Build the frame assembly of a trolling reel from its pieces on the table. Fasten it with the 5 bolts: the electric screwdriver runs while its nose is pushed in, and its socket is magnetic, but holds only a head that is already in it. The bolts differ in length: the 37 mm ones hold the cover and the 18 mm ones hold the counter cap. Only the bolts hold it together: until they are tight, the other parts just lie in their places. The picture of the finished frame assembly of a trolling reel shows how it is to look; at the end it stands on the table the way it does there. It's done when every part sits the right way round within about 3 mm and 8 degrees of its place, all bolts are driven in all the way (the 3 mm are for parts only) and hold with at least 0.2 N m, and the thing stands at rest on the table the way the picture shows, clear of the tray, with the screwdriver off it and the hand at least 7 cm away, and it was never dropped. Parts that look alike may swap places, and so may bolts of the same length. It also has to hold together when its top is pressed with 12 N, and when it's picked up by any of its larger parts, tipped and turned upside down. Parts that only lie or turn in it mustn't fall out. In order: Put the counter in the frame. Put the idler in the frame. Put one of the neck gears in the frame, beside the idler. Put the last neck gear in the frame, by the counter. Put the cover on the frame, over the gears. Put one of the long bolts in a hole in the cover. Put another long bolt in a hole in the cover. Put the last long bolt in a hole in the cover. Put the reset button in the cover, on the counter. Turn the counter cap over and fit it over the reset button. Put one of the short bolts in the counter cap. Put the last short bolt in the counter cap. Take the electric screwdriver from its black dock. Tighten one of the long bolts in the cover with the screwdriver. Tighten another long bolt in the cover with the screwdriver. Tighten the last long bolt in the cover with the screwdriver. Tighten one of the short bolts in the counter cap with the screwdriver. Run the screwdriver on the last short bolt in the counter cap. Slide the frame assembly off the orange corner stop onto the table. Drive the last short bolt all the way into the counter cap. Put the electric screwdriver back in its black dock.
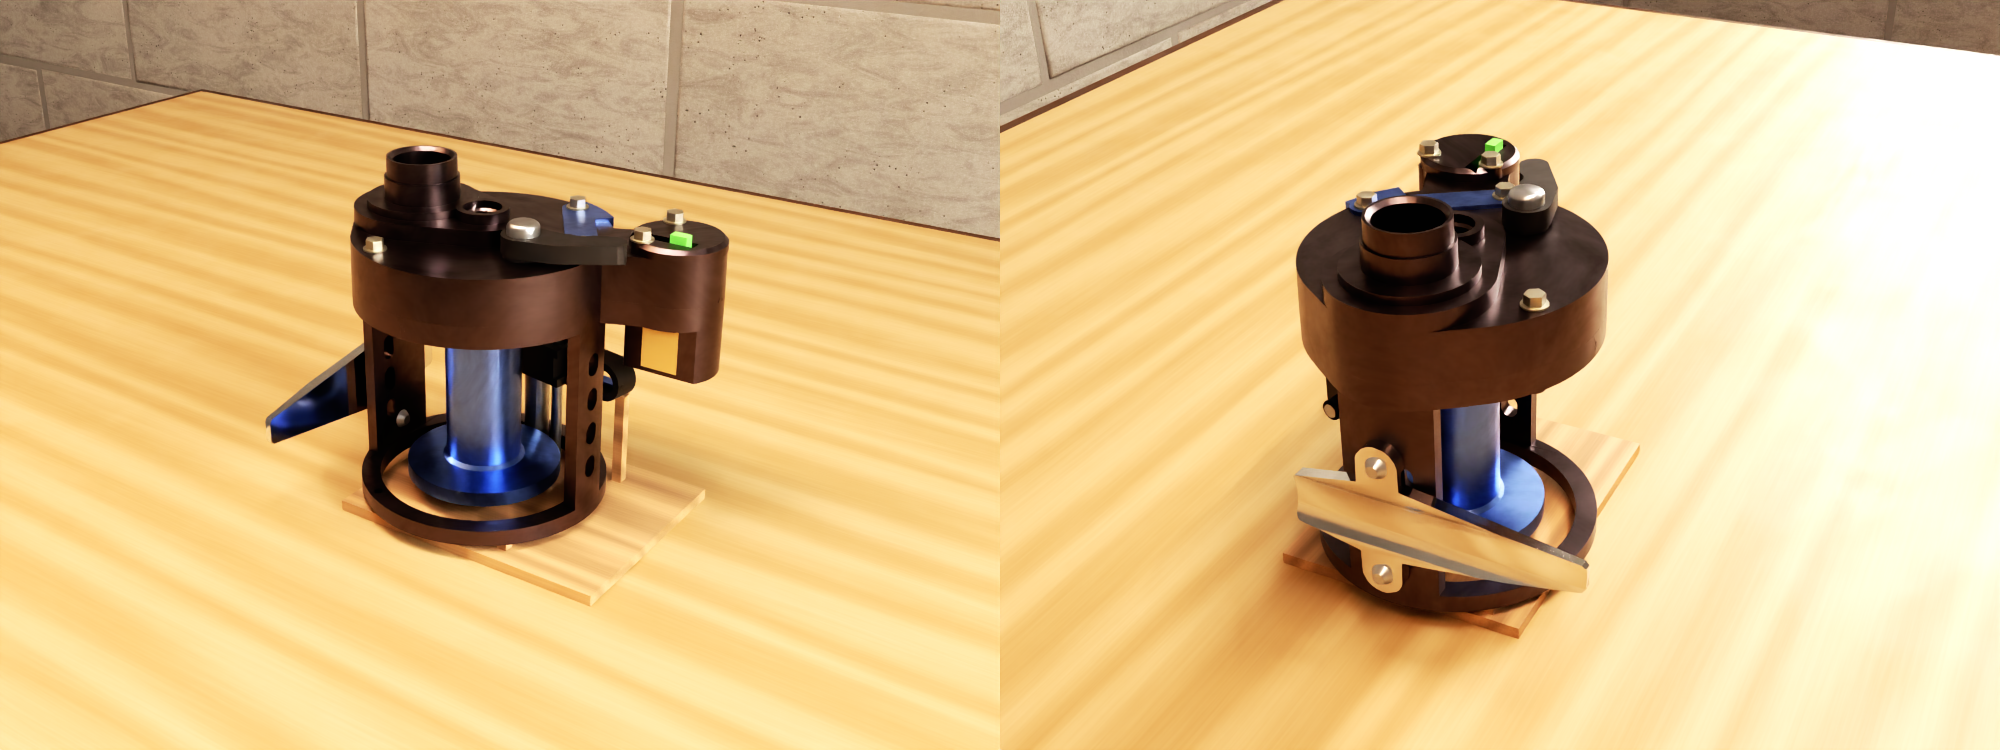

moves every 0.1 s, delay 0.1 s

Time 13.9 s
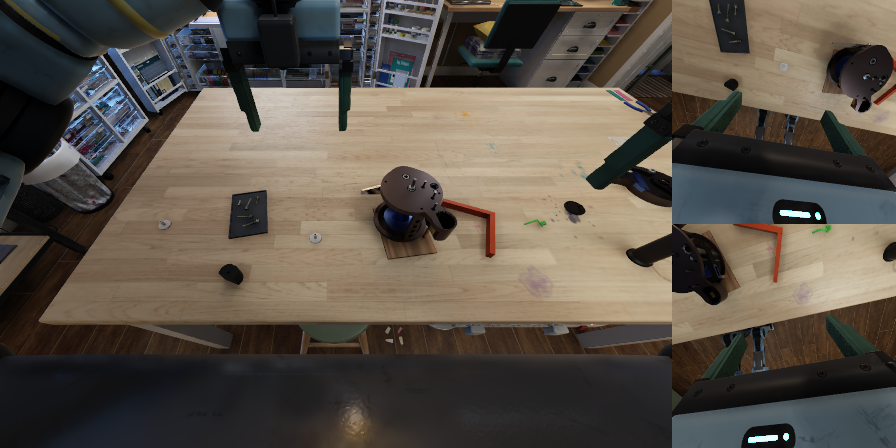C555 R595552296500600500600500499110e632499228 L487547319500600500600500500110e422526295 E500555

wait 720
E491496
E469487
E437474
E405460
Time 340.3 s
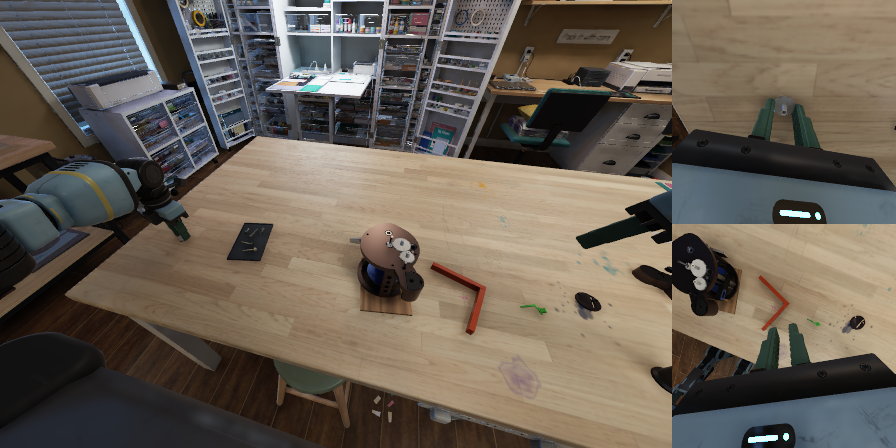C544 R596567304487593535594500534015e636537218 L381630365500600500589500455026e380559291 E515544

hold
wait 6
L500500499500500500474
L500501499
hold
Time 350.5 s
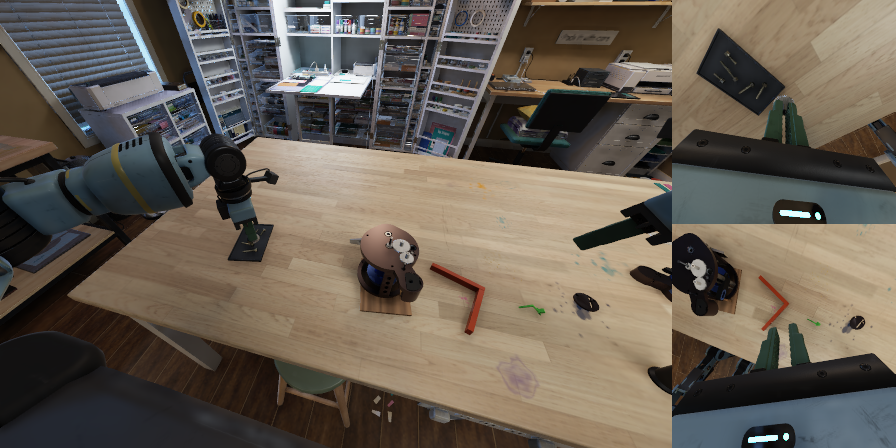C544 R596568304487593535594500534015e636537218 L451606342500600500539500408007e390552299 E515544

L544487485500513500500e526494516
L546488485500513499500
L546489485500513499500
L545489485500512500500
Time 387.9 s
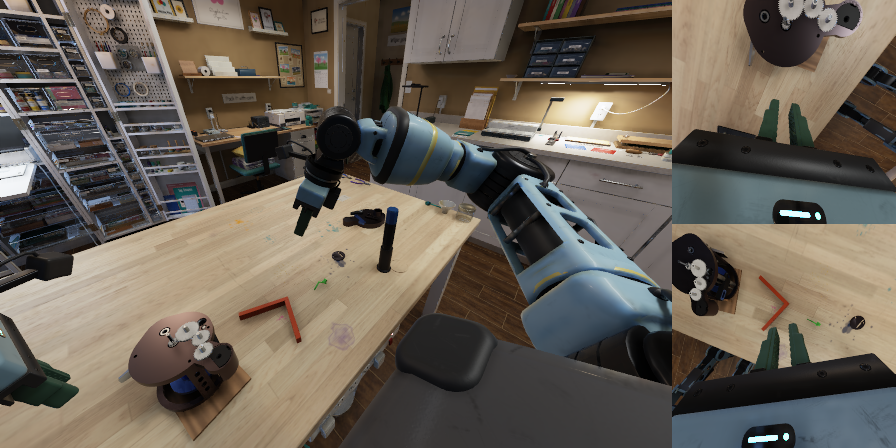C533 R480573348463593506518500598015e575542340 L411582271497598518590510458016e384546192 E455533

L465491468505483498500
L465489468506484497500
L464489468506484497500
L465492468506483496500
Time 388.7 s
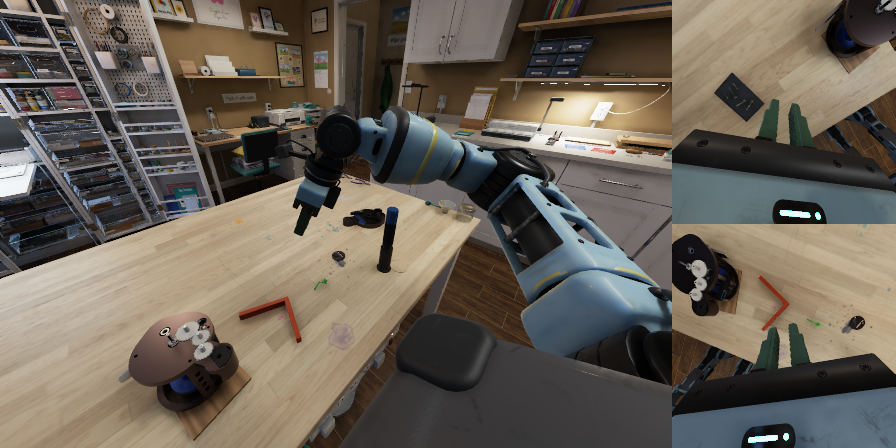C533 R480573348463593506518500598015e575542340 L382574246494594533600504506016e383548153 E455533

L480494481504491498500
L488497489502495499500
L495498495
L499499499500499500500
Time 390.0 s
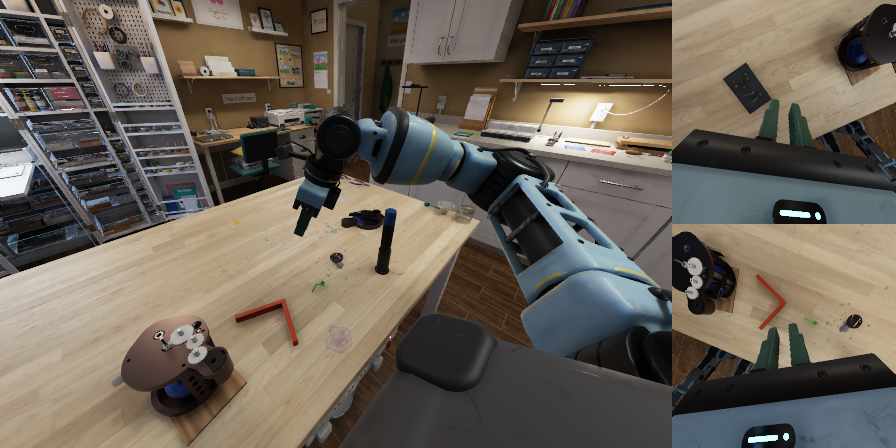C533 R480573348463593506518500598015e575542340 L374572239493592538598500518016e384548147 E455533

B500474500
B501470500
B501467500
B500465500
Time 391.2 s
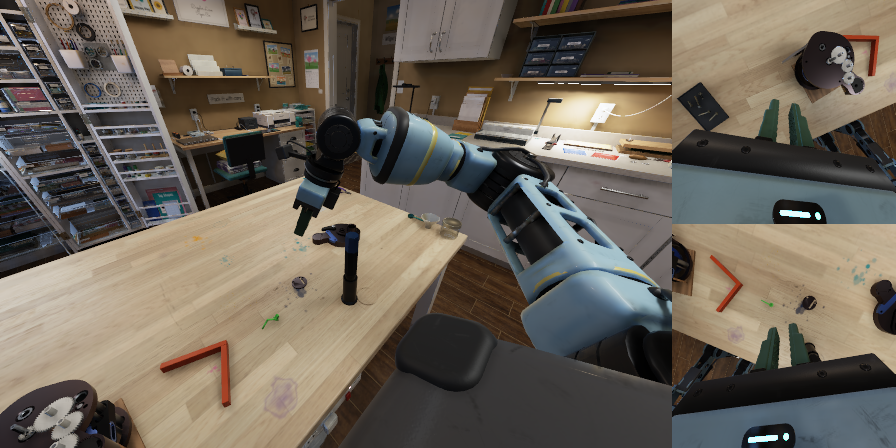C533 R480573348463593506518500598015e574542340 L374572238493592537598500518016e384548146 E455533

B500483499
B501488500
B500493500
hold
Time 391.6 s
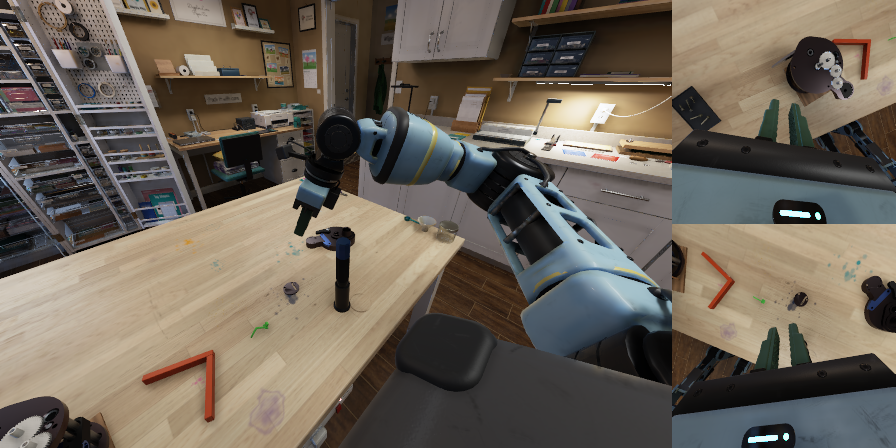C533 R480573348463593506518501598015e574542340 L374572238493593537598500518016e384548146 E455533

hold
hold
hold
hold
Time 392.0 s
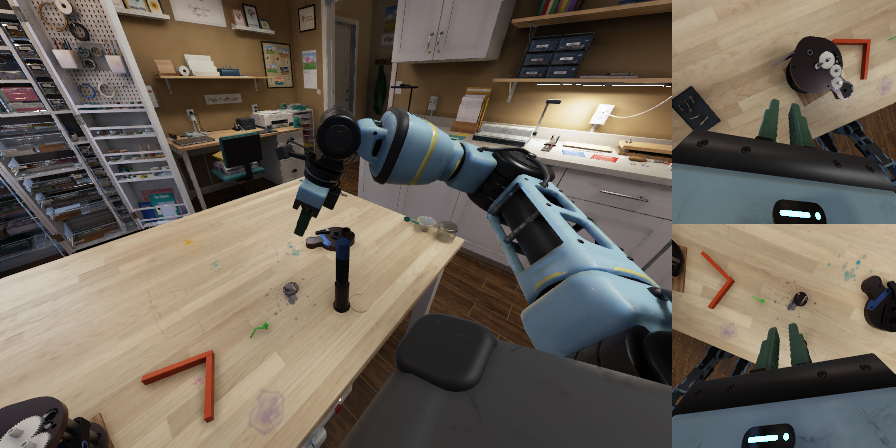C533 R480573348463593506518500598015e575542340 L374572238493592537598500518016e384548147 E455533

hold
hold
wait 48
R501500501500501500509
R503503509500505499500
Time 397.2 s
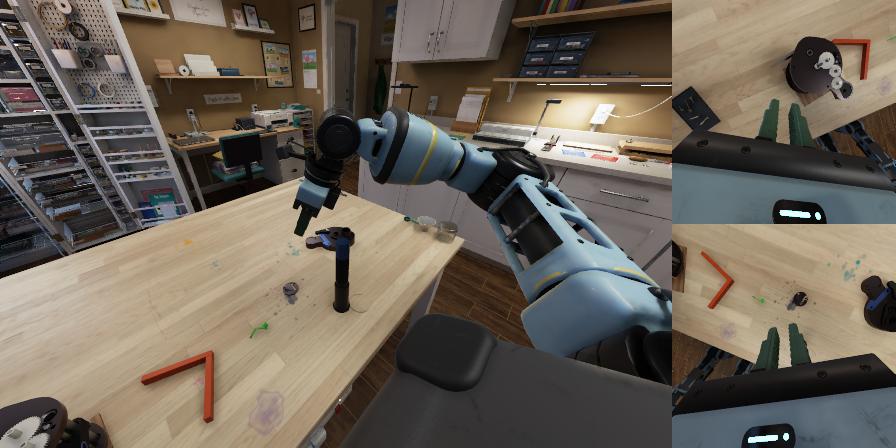C533 R480573348463593506518500598019e575542340 L374572238493592537598500518016e384548147 E455533

R507506518499510499512
R512511528499515498500
R515514536499519497500
R516516539499522497500
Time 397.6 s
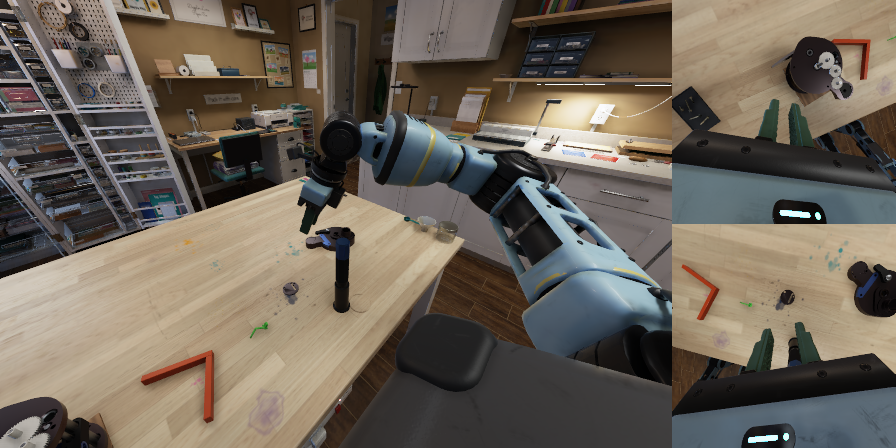C533 R485577360468594512539501592031e576543340 L374572238493592537598500518016e384548147 E455533

R516516539500522498511
R514516535500519499500
R512515529501516499505e501501500
R512515528501515499500
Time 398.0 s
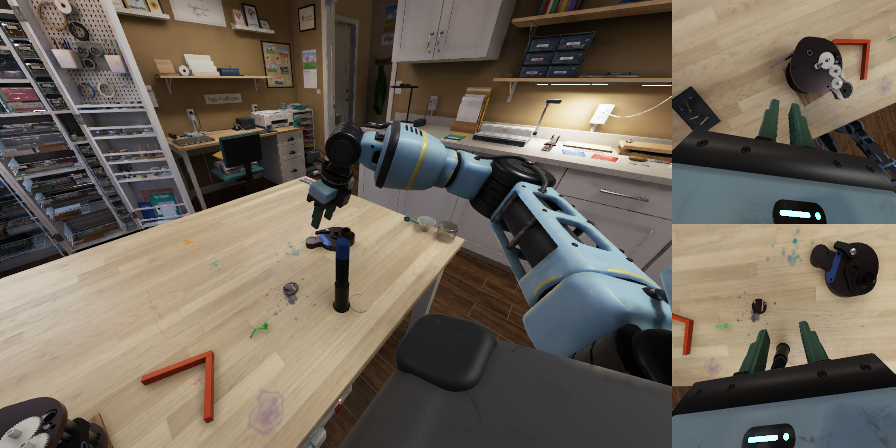C533 R491584375475595521564500577047e577545340 L374572238493592537598500518016e384548146 E455533

R512517530501516499500
R513521533501519500500
R514523536502520500511
R513521531502517500500
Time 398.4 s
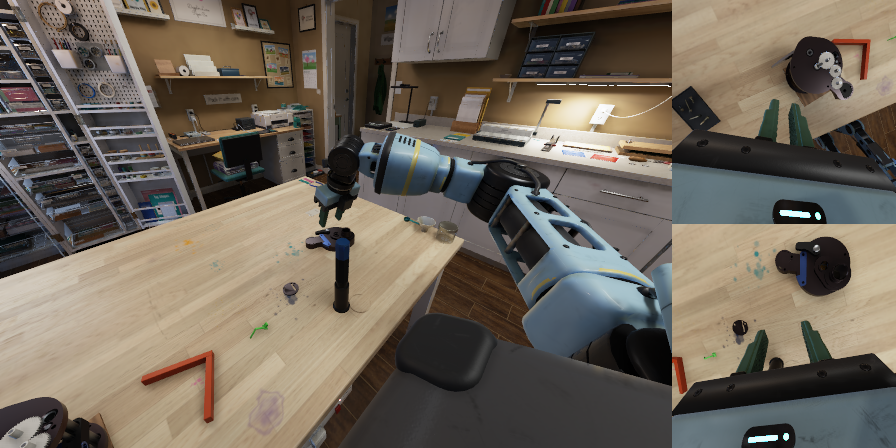C533 R497593389483595528582499557058e575548340 L374572238493592537598500518016e384548147 E455533

R510518525502514500500
R510519527503515501500
R513523532503518501500e492504502
R514527534503519502500
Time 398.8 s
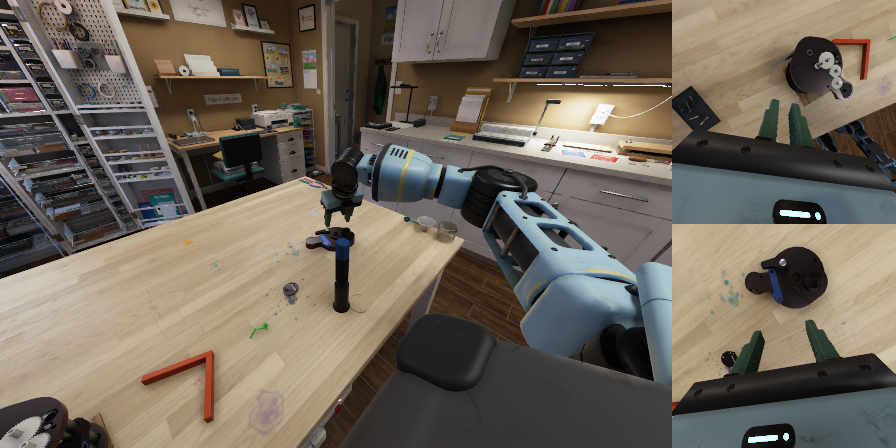C533 R502602402490593534594498535058e572550341 L374572238493592537598500518016e384548147 E455533

R514527533504518502500
R514528531504517502500
R513525528503515502500
R509520521503511501500
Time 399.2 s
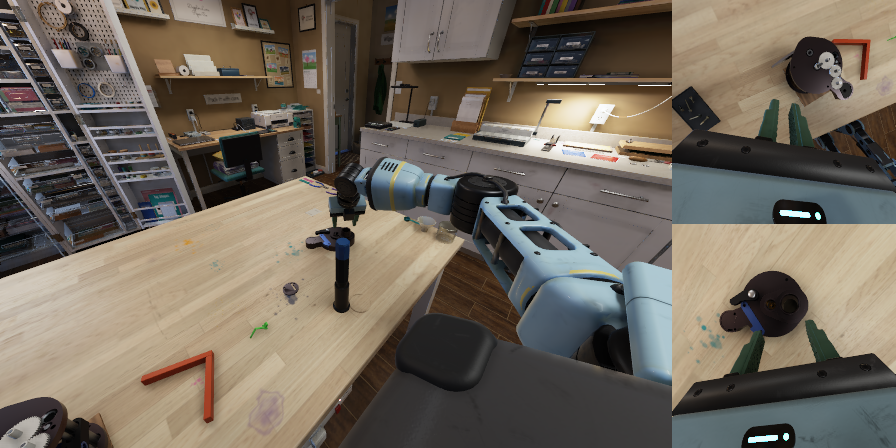C533 R509614415497592540600500509058e567555342 L374572238493592537598500518016e384548147 E455533

R506513514502508501500
R502506507
R500502502501501500500
hold
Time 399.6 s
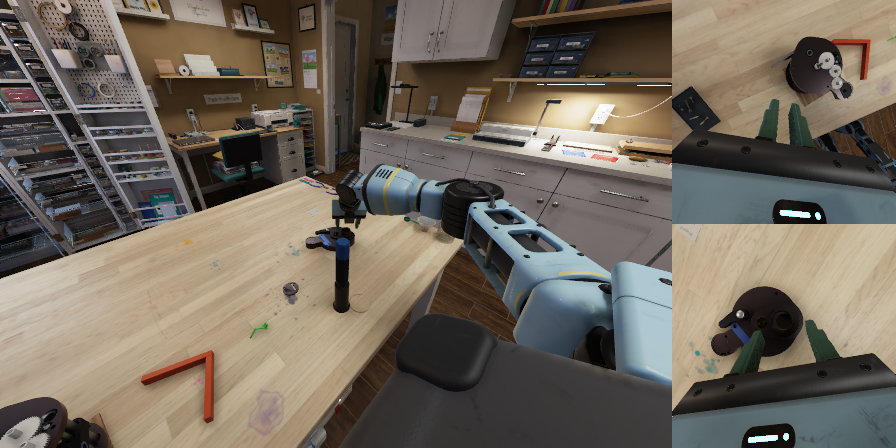C533 R510618419499591542600500502058e564557342 L374572238493592537598500518016e384548147 E455533

R500500499
hold
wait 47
R500501501
R500508504499500500500
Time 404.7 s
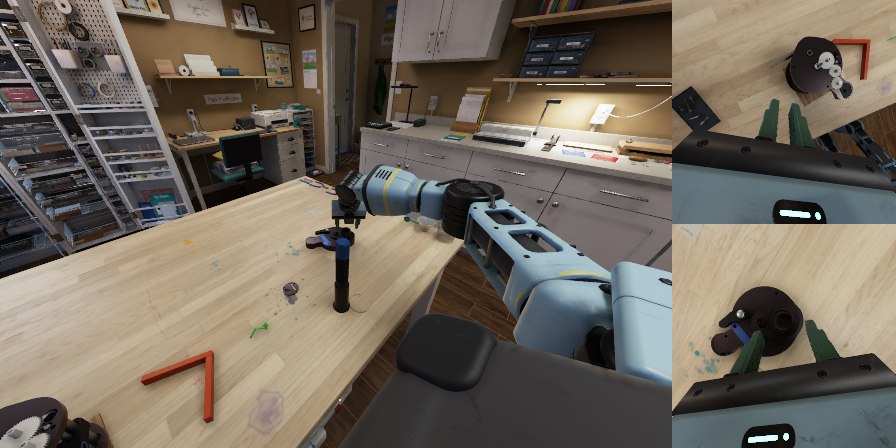C533 R510618419499591543600500502058e565557342 L374572238493592537598500518016e384548147 E455533

R499515506
R498517508
R499516508
R500514506
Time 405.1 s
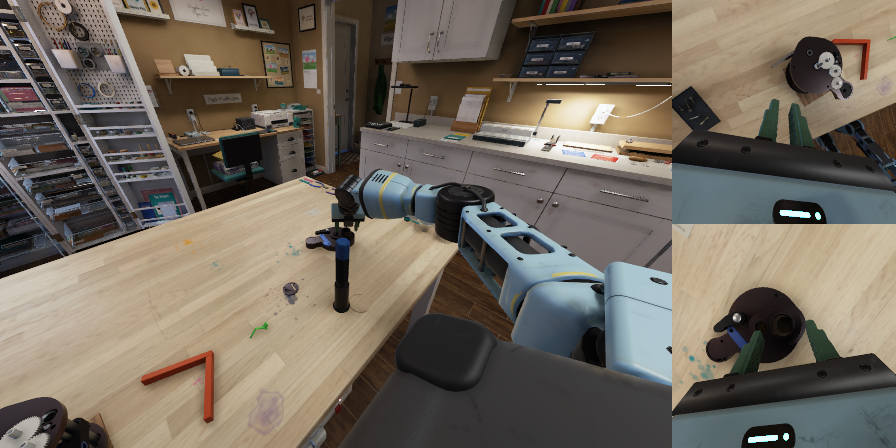C533 R510624422499591541600500502058e560560342 L374572238493592537598500518016e384548147 E455533

R500512504
R500507503
R500502501
hold
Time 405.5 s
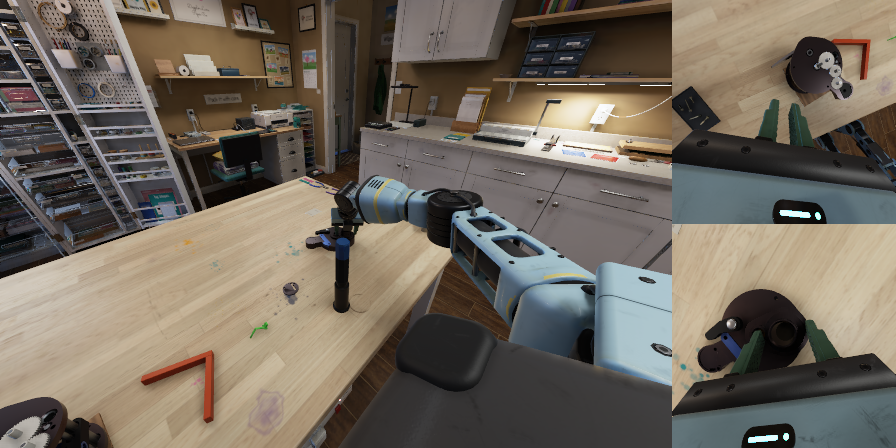C533 R510628424499591542600500502058e558562342 L374572238493592537598500518016e384548147 E455533

hold
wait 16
R500501500499500500460
R500500500499500500460
R500500500500500500460
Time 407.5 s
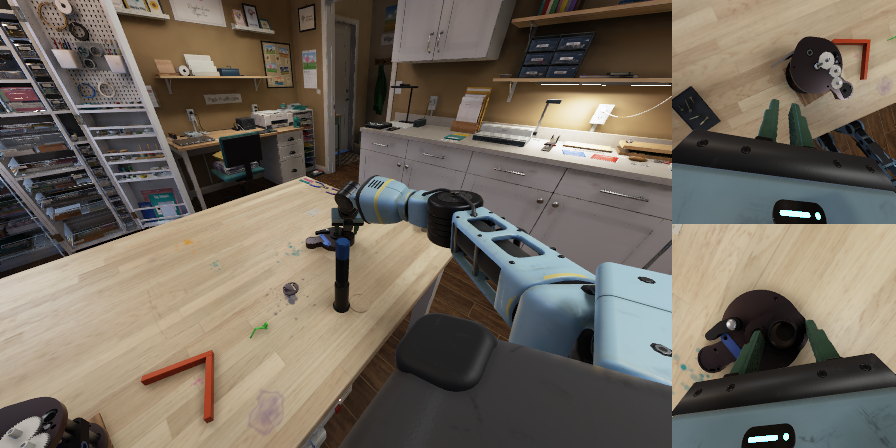C533 R510628424499591541600500502050e558562342 L374572238493592537598500518016e384548147 E455533

R500499501500500500460
R500499501500500500490
R500499501500500500490
R500499501501500500490
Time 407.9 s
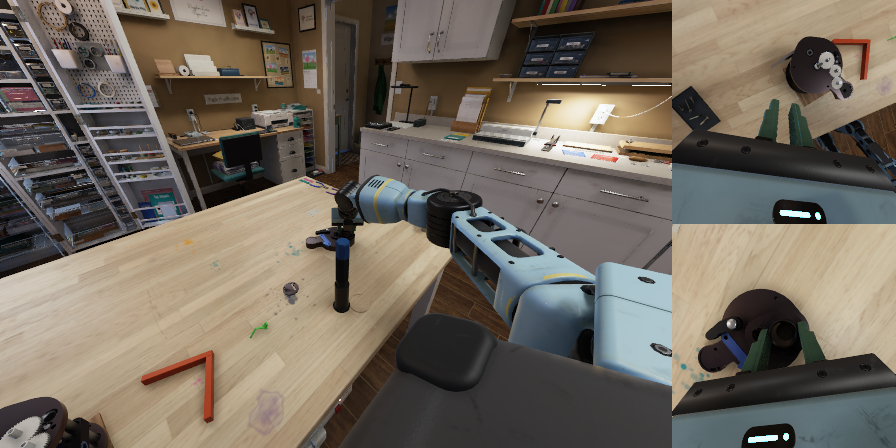C533 R510628424499591541600500502038e558562342 L374572238493592537598500518016e384548147 E455533

hold
hold
R500499500
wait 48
E507501
E527506
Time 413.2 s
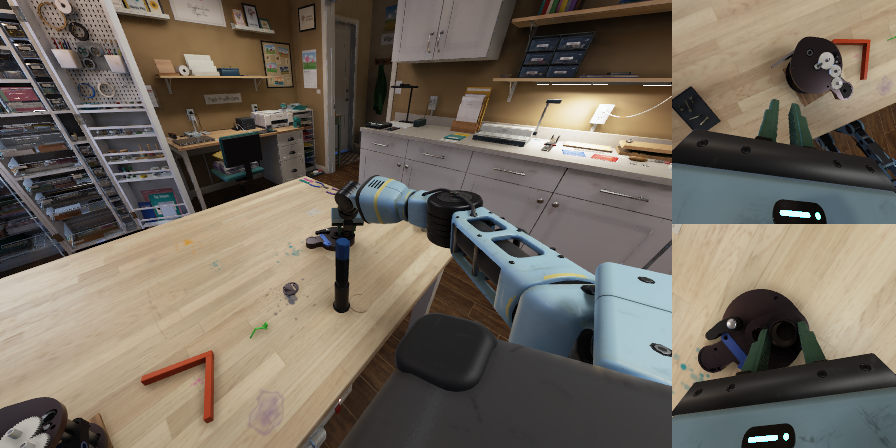C533 R510628424499591541600500502038e558562342 L374572239493592537598500518016e384548147 E455533

E558512
E592520
E619525
E633528
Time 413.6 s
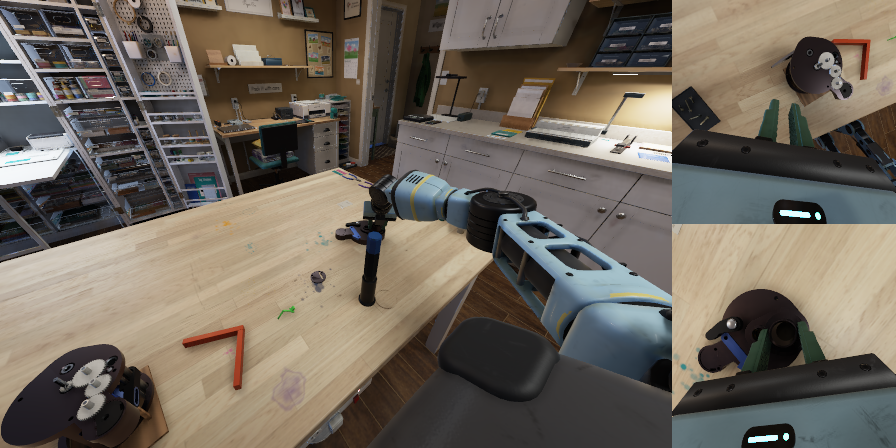C537 R562626414510591540597500476038e587560323 L382571271503592538600500491016e368547180 E470536

E632528
E618525
E590519
E555512
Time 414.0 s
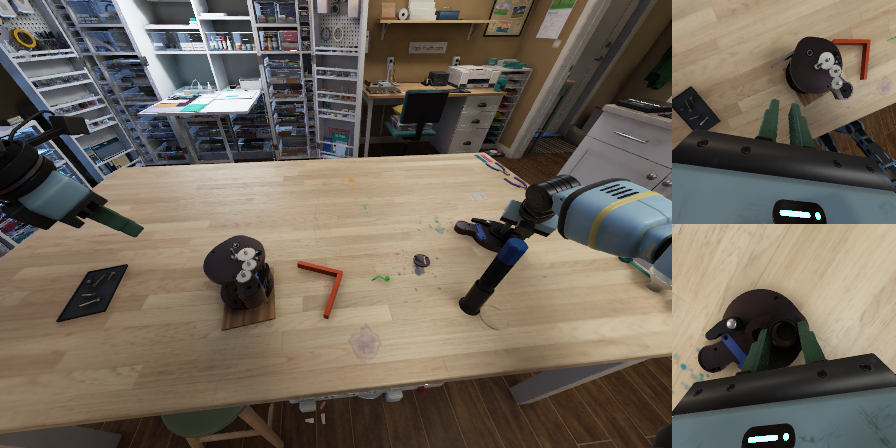C543 R652623353529591529570500428038e625557263 L424568327523592531580500440016e364544257 E502543

hold
hold
hold
hold
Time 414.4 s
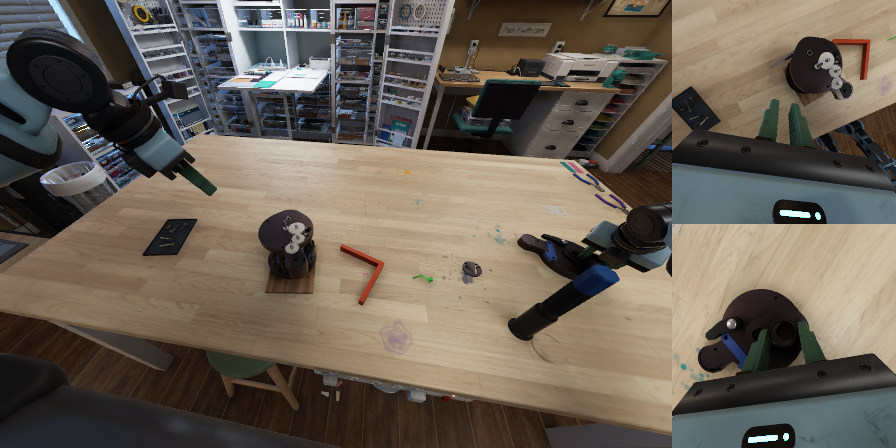C545 R668623331533591525559500419038e629557245 L439567336527592527571500430016e369543275 E510545

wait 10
R500497500
R500491500e501492500
R498482501500499500500
R493473502501497500500
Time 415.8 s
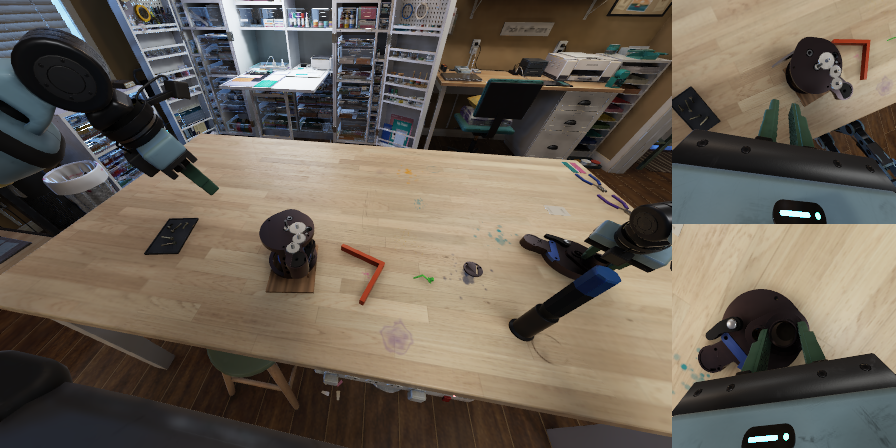C545 R668620332534591524560499420038e629555245 L439567336527592527571500430016e369543275 E510545

R486472501501494501500
R475472504501489501500
R465475506501484500500
R459475506501482500500
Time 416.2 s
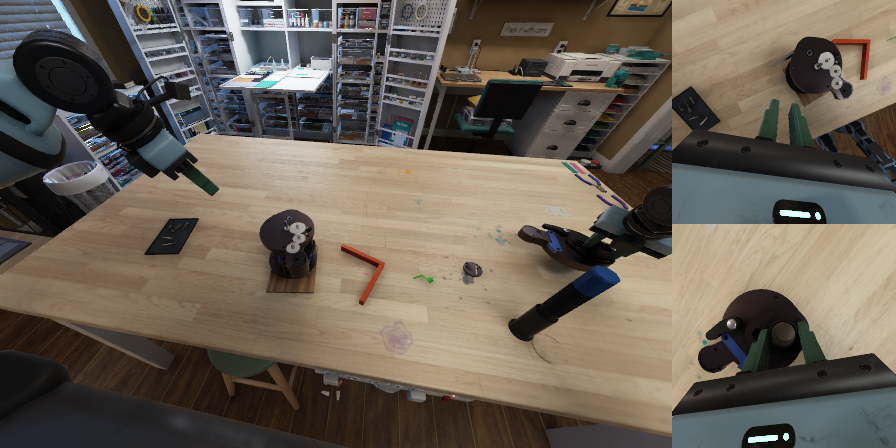C545 R655607333528591530574499433038e632550241 L439568336527592527571500430016e369543275 E510545

R457475505501481501500
R455475505501480501500e503489495
R454476505501480500500 Le500501501
R454476505501480500500e501492500
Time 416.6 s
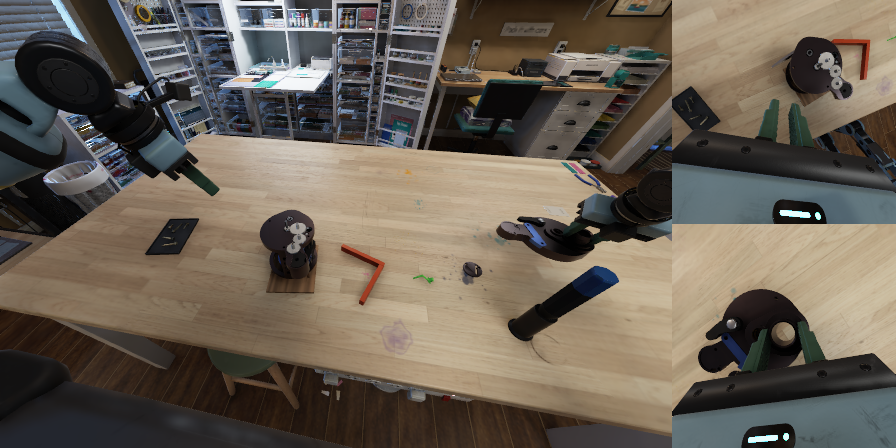C545 R638597336519591537589500455038e634546238 L439567336527592527571500430016e369542275 E510545

R453480503500479501500
R451476505501478501500
R451482503500479501500
R453480506501479501500e495492509
